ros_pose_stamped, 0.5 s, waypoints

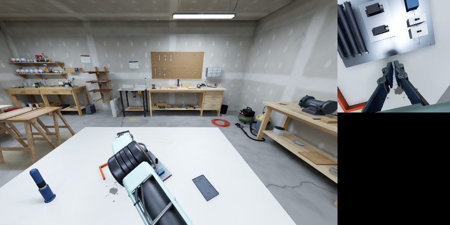R 558 379 74, 3 -3 -100, -78 -63 -1, 6. Base. Camera 13 135 721, 93 0 -37, 0 -100 0
pose: {position: {x: 0.5579, y: 0.3788, z: 0.0743}, orientation: {x: 0.903, y: -0.429, z: 0.019, w: 0.005}}
gripper: {position: 0.0059}
base: {forward: 0.0000, left: 0.0000, turn_left: 0.000}

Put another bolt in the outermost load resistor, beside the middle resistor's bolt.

pose: {position: {x: 0.5580, y: 0.3787, z: 0.0743}, orientation: {x: 0.903, y: -0.429, z: 0.019, w: 0.004}}
gripper: {position: 0.0002}
base: {forward: 0.0313, left: 0.0132, turn_left: 0.000}
